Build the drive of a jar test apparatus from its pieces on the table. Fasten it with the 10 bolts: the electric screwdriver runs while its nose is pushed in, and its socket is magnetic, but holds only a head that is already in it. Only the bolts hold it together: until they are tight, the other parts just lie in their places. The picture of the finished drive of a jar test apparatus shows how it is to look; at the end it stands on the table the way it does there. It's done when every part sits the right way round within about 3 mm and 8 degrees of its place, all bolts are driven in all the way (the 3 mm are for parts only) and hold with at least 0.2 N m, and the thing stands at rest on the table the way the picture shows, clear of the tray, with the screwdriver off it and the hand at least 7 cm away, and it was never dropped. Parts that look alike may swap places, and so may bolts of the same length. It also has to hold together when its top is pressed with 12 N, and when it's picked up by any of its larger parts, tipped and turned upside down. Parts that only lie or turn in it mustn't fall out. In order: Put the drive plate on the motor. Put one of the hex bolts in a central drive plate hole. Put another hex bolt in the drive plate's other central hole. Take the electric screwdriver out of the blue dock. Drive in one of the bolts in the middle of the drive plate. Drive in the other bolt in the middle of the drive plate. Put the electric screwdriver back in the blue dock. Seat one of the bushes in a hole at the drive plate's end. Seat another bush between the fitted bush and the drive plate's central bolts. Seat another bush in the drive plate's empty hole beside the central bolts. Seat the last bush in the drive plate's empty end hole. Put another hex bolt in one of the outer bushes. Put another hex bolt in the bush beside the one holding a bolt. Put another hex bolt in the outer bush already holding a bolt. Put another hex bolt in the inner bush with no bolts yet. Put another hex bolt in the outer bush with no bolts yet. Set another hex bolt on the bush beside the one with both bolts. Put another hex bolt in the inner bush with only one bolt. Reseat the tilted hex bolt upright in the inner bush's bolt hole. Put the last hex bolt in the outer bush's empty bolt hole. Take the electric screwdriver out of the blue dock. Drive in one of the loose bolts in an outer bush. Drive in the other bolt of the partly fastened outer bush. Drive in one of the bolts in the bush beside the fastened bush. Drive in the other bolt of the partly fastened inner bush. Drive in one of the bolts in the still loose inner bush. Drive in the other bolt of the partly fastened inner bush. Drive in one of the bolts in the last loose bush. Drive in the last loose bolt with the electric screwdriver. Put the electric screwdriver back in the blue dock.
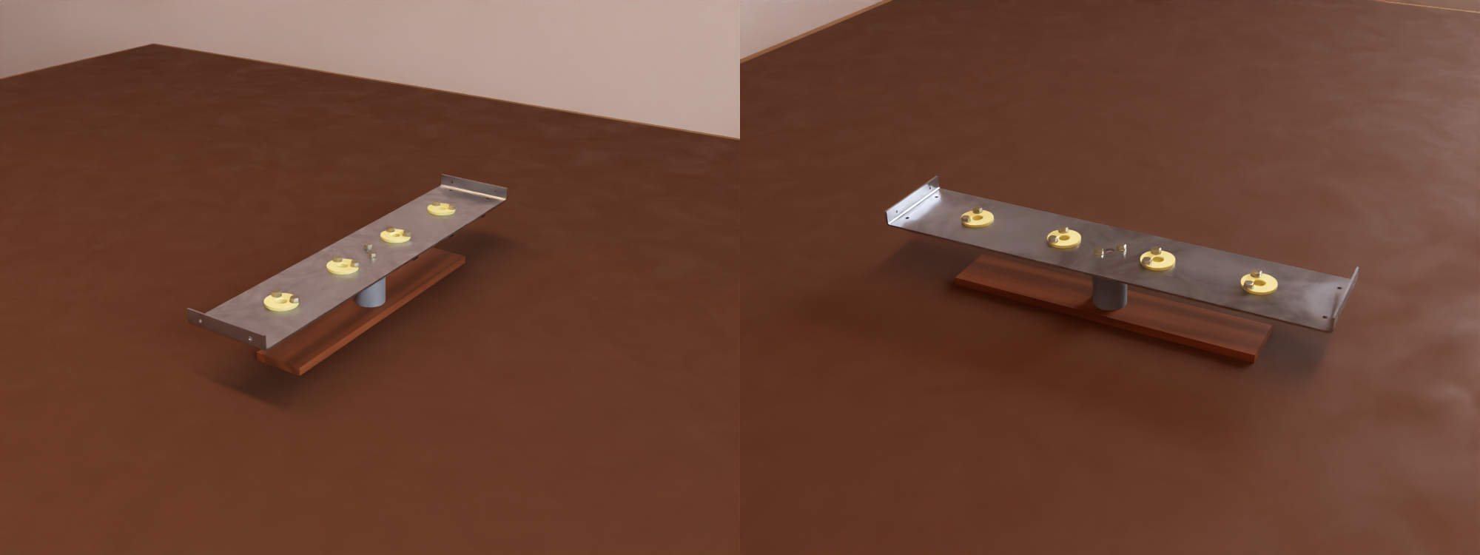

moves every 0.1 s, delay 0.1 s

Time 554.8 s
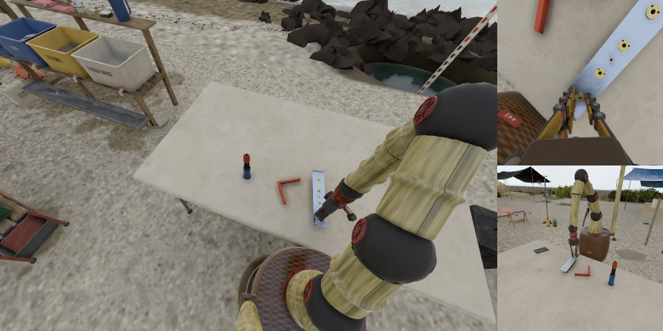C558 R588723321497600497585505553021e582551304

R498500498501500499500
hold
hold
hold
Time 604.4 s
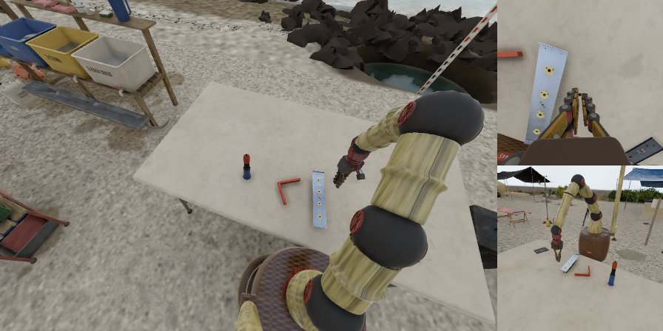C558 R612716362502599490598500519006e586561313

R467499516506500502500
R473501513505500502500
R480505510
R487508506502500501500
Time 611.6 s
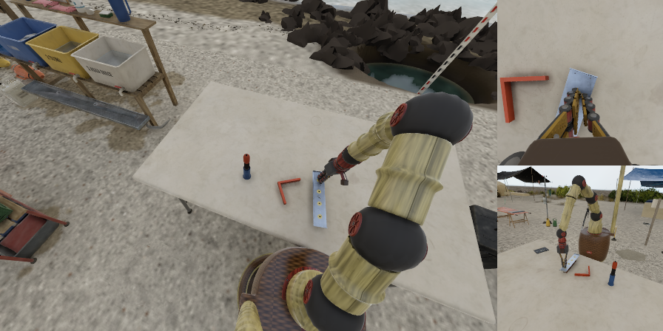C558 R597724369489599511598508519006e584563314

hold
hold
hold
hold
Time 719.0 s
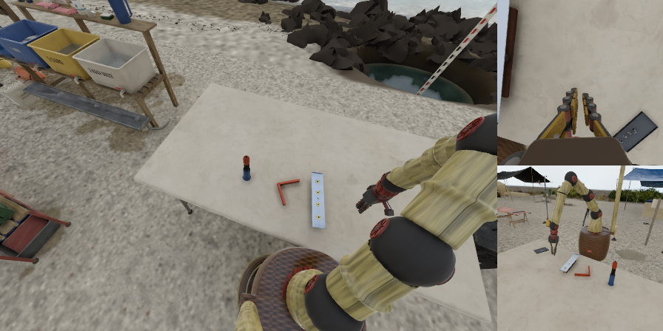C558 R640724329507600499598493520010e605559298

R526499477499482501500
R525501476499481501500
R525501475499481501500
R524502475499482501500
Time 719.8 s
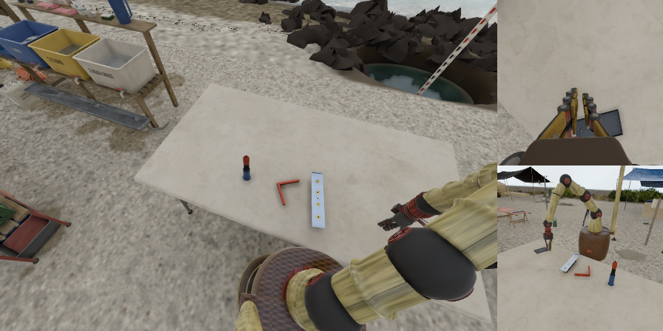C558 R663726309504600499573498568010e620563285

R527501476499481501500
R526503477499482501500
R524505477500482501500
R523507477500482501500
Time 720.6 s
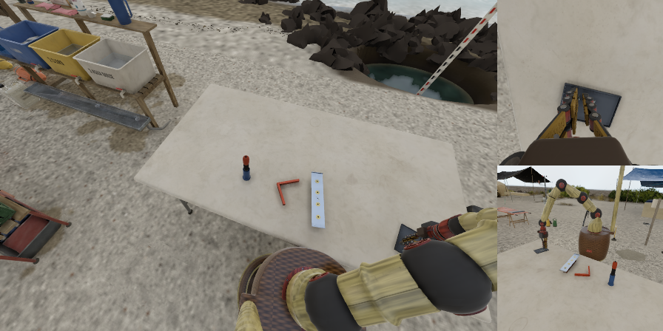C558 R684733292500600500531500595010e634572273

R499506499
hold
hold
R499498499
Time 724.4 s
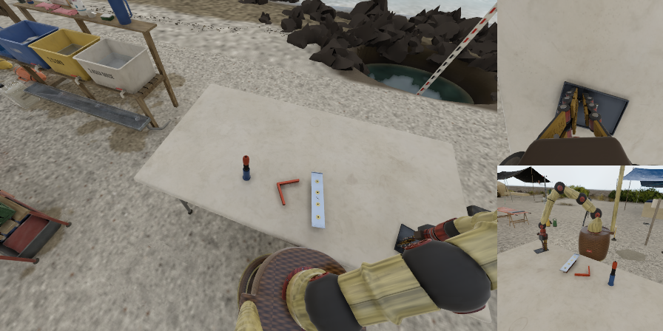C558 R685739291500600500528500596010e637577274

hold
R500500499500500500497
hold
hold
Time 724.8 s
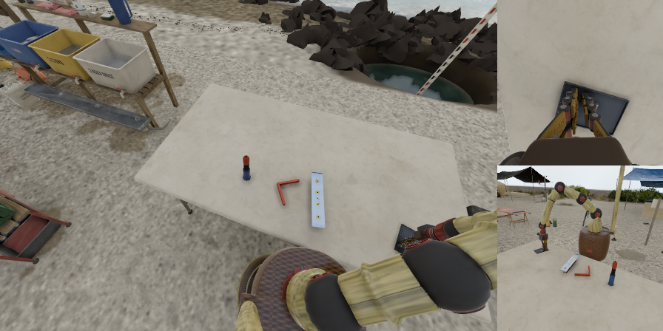C558 R685739291500600500528500596007e637577274

R499497499
hold
R499500499
R499500500
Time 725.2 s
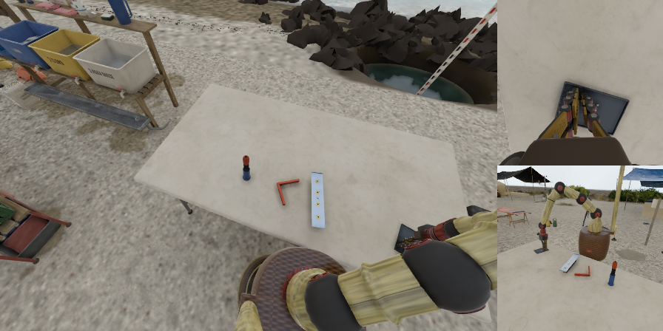C558 R685739291500600500528500596006e637577274

hold
hold
hold
hold
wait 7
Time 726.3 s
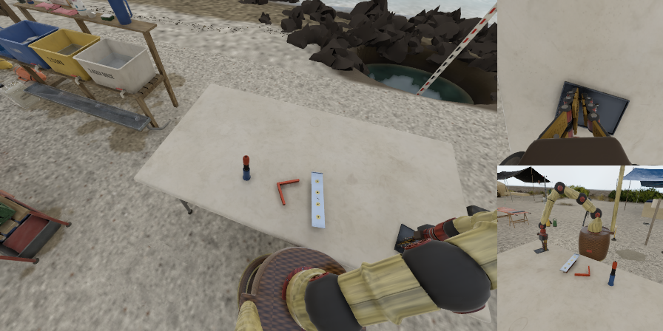C558 R685739292500600500528500596006e637577274

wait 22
R499497499500501500500
R499492498500503500500
R500488496500507500500
R502489493500513500500
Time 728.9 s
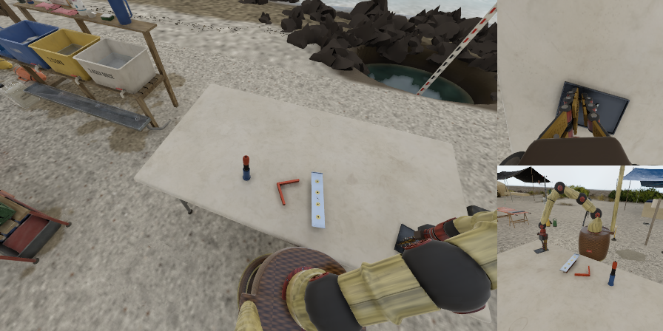C558 R685738291500600500530500596006e637576274

R503494491500517500500
R504497491500518500500
R504497491500518500500
R503497490500518500500
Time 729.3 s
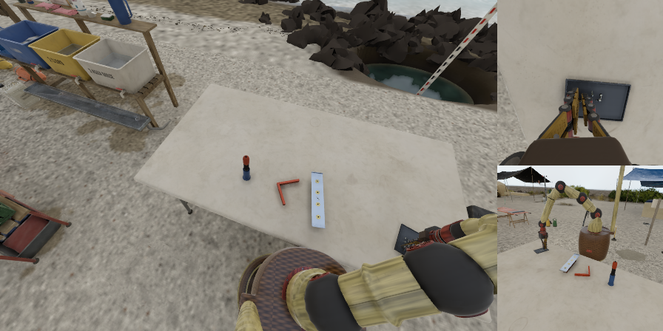C558 R686736288500600500550500587006e637575271

R503497490500518499500
R503498491500518499500
R504498491500518500500
R504498491500518500500
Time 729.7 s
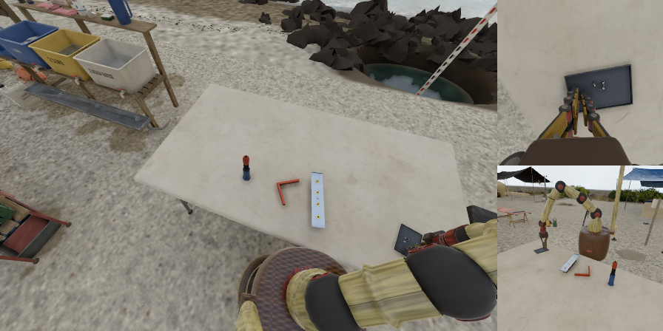C558 R688735284500600500571500570006e637575269

R504498490500518500500
R503498490500519500500
R503498491500519500500
R503499491500518500500
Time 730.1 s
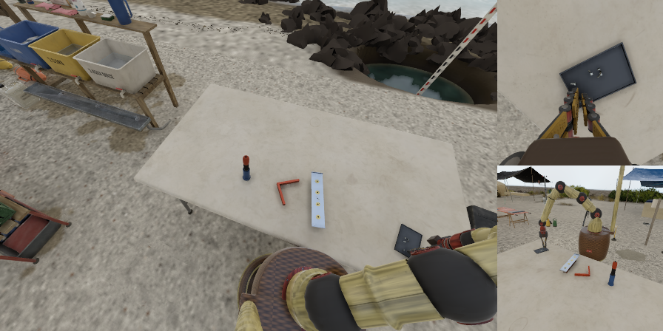C558 R690735281500600500588500548006e638575266

R504499490500518499500
R503499490499518499500
R502499492500516500500
R502500494500514500500
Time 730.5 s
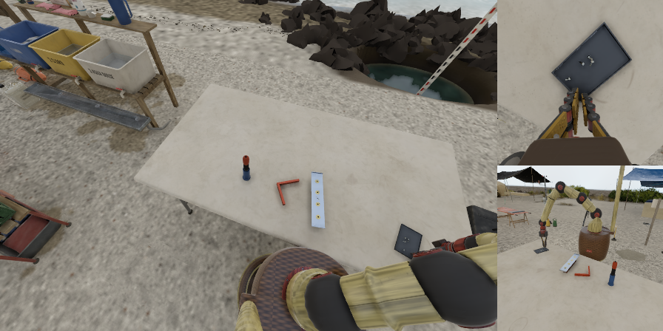C558 R691736277500600500597500523006e639576264

R502502495500510500500
R500504496500505500500
R499504498500502500500
hold
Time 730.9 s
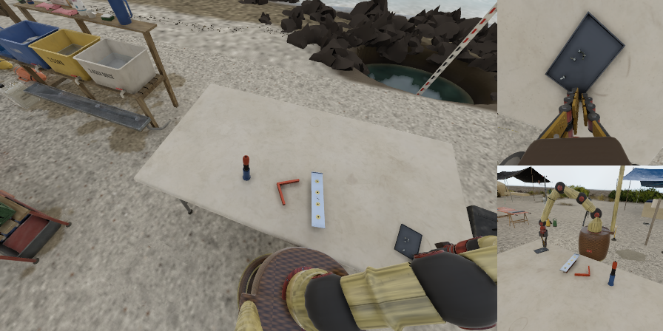C558 R692737275500600500600500508006e640577263

hold
R499498499
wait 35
R498499500
hold
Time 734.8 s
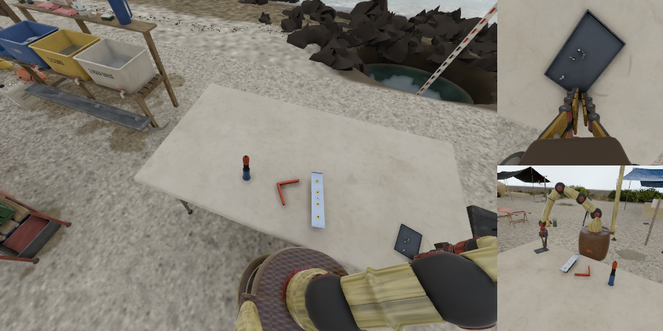C558 R692738275500600500600500507006e641578263

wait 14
R499498499500500500504
hold
hold
hold
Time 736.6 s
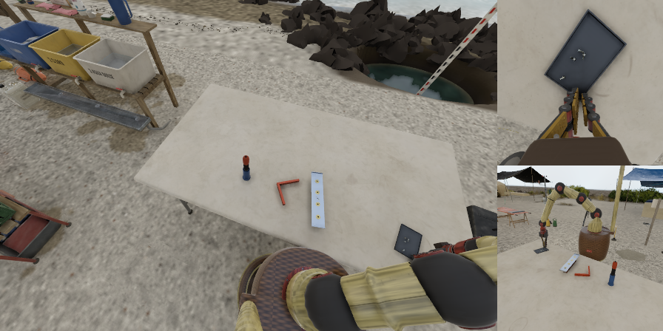C558 R692738275500600499600500507006e641578263

hold
hold
hold
hold
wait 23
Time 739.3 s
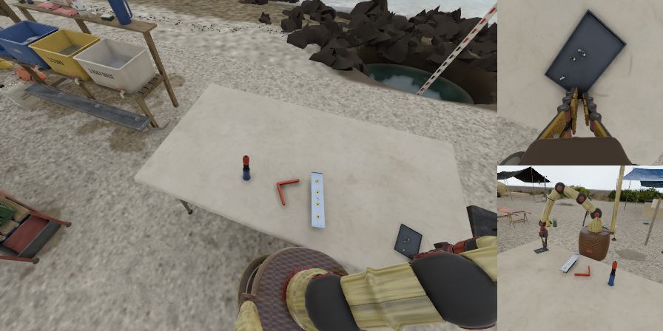C558 R692738275500600499600500507010e641578263

R499498499500500500503
R499496499502500500500
R499493499504500500500
R498492498507499501500
R498494498512498502500
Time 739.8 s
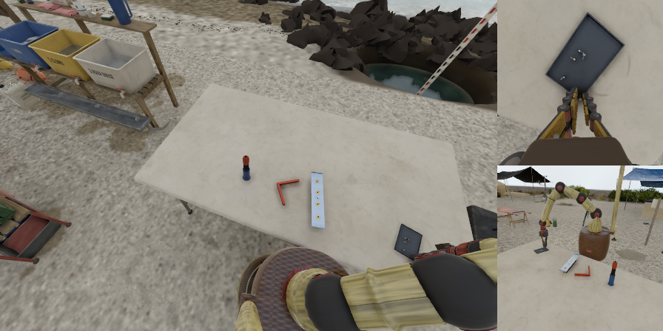C558 R692737275499600503600500507010e640577262

R499497498516498502500
R500498498517498502500
R500498498518498502500e512509474
R500498497518498502500
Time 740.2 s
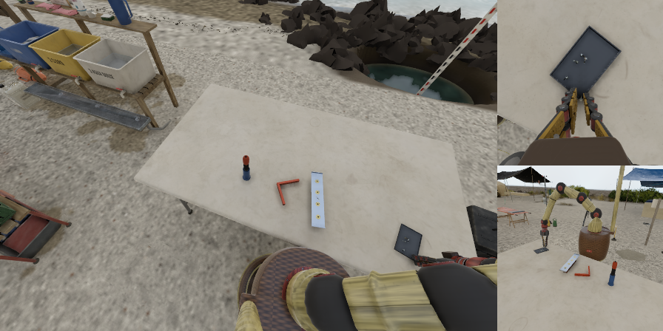C558 R692736275495597524599502511013e642577253

R500498497518498501500
R498500498517498501500
R500499498515499501500
R499500498511499501500
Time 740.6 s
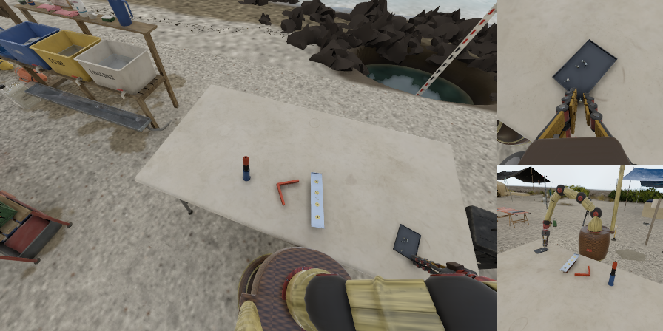C557 R692738275492588547599501514013e646584243

R499502498507499500500
R498504499
R498503499
hold
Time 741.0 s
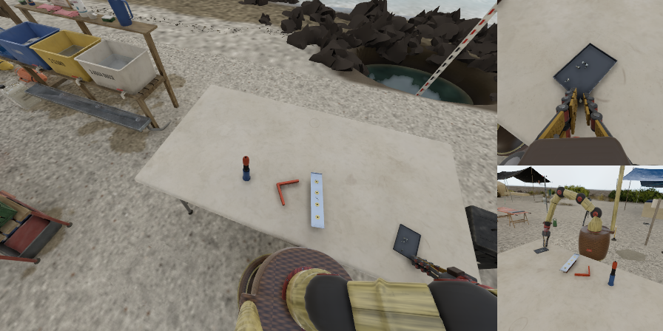C557 R692739275491584554599501515013e648589238

hold
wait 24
R500500500500500499487
hold
hold
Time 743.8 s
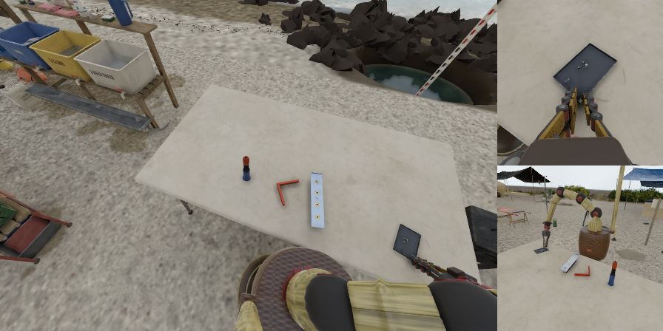C557 R692739275491584554599501515014e649589238

hold
hold
R500499499
R499499499
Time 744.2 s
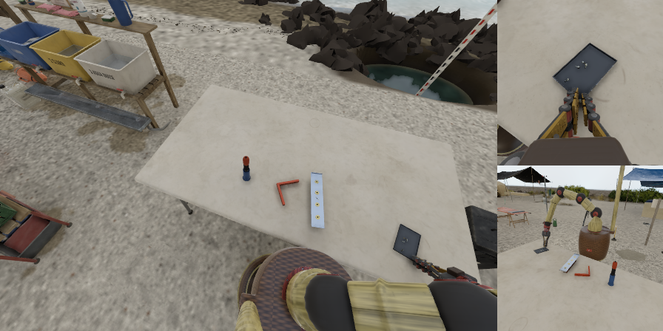C557 R692739275491584554599501515006e649589238

hold
hold
hold
hold
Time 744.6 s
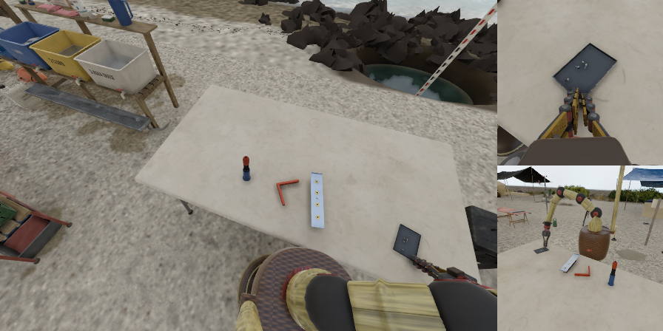C557 R692739274491583554599501515006e648589238

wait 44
R498495500
R497486500
R492479504499501501500
R481478511497501502500
R472482518496502502500
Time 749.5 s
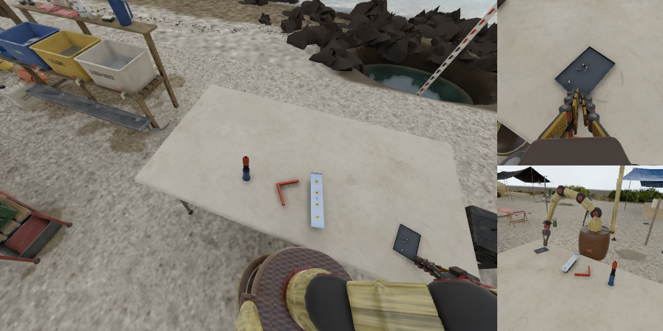C557 R691735275492584554599501514006e646584239

R466487522495503502500
R461490524495503502500
R458492526494503502500
R455493528494503502500
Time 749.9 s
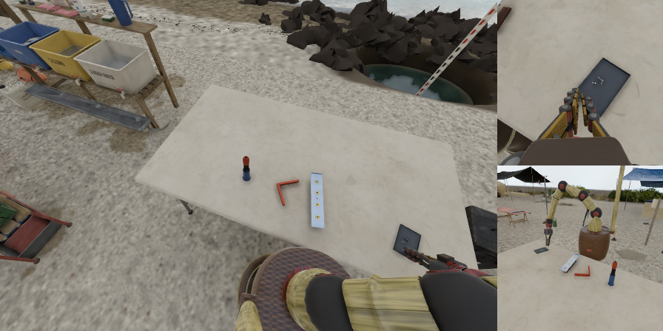C558 R678730284492587548599504510006e639574247

R455493530494503502500
R455492530494503502500
R454492529494503502500
R453493528494503502500
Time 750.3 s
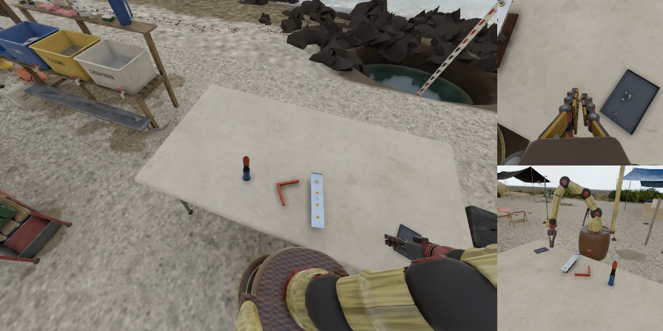C558 R659727296492591540600507504006e629565260

R453493527494503502500
R454493527494503502500e476487534
R453492528493504501500
R453493529493504501500
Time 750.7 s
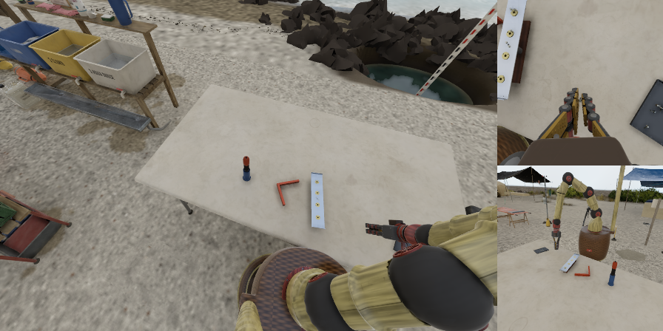C558 R639725308492595531600509498006e618559273

R453494529494504501500
R455493529494503501500
R455494529494503500500
R458495528494503500500
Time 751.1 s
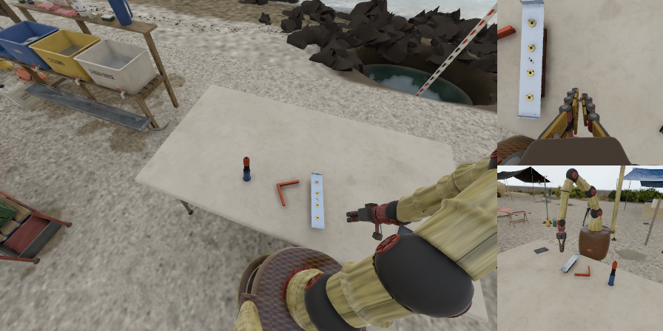C558 R620723320493597521599509491006e604554287

R463496525494503500500
R468497522495503500500
R472498518496503499500
R477498515496503498500
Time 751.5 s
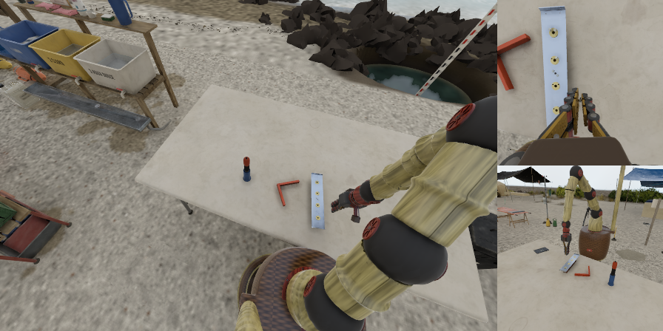C558 R604722331495599512599507486006e593552300

R478499513496503498500
R478501513495503498500
R478502513495502498500e477508515
R483505511496502498500
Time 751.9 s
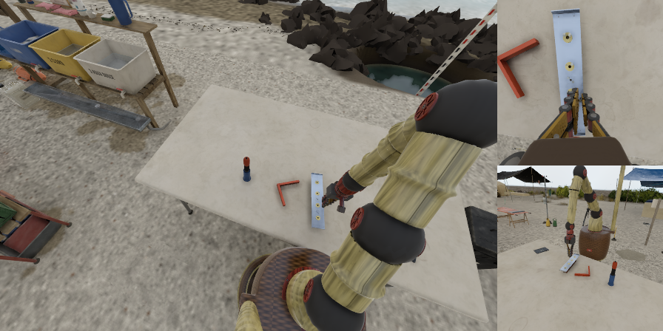C558 R594723337498600505598502482006e583552307

R488508506497502498500
R494509502
R497509500
R499505499
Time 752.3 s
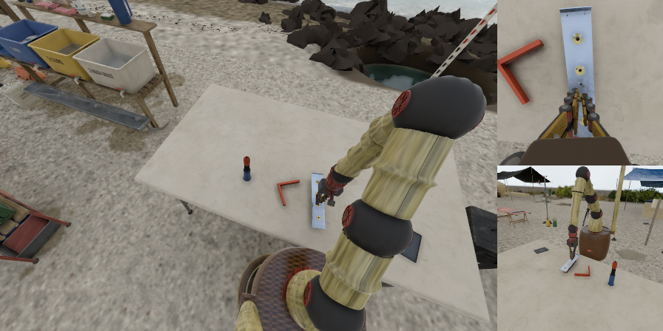C558 R589725340501600500598499480006e578554312

hold
hold
hold
hold
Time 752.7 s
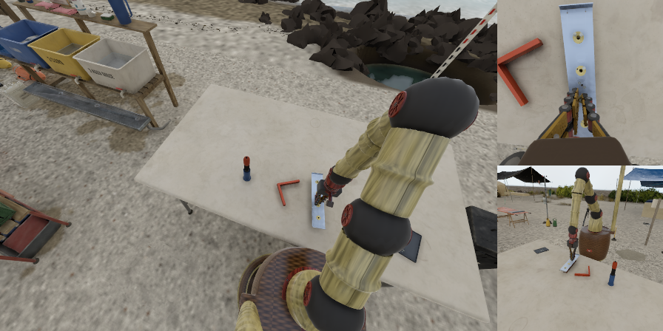C558 R588726340501600501598499480006e578555313

hold
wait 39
R500500498501499502500
R500501498502498505500
R500502499503498507500
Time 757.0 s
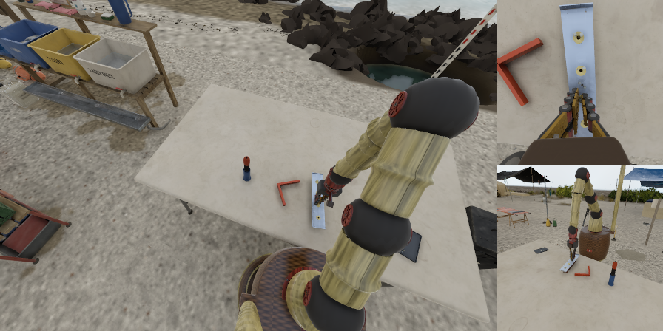C558 R588727340500600501598500481006e579556313

R500502500
R499501499501500502500
hold
R499500498
